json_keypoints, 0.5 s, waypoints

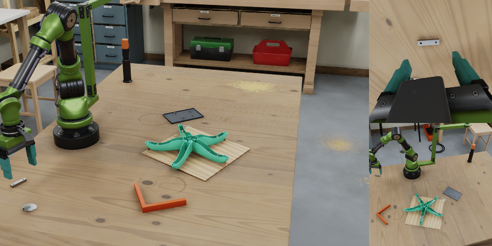R -19 -333 68, 0 0 -100, 30 95 0, 84. Camera 788 -1380 809, -23 87 -44, 97 25 -1
{"arm": {"points": [-19.1, -332.8, 188.2, -34.6, -382.6, 68.2, -3.6, -283.0, 68.2]}}

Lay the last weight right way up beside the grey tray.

{"arm": {"points": [-33.2, -332.1, 192.4, -52.9, -380.3, 72.4, -12.7, -284.1, 72.4]}}
